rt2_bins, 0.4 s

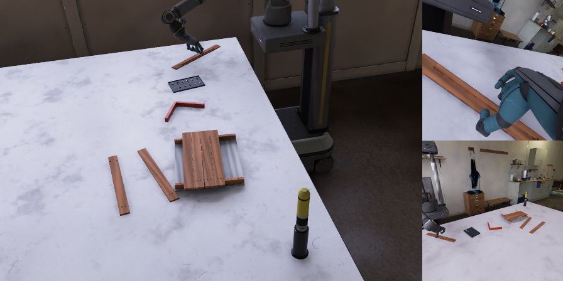R 482 37 785, -23 -15 -96, -61 79 2, 30, tips 13 10 91, 13 69 91, 5 36 62. Base. Camera 704 2144 1802, -10 -80 -59, -98 17 -6

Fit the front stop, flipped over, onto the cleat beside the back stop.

0 127 127 116 127 127 126 162 128 128 128 128 128 128 128 128 128 128 128 128
